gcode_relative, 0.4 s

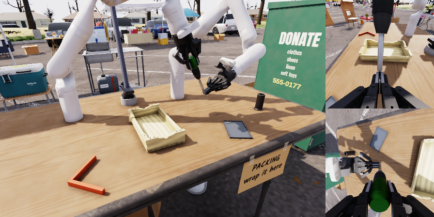R 418 210 307, -3 44 -90, 0 -90 -44, 32. L 418 303 163, -1 -87 -50, -100 -1 3, 2. Camera 1073 -218 460, -83 35 -43, 41 91 -4

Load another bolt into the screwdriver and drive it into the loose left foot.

T1 G91 G1 X0.0 Y0.0 Z0.0 A0.0 B0.0 C0.0 S0.4
T2 G91 G1 X0.0 Y0.0 Z0.0 A0.0 B0.0 C0.0 S16.8
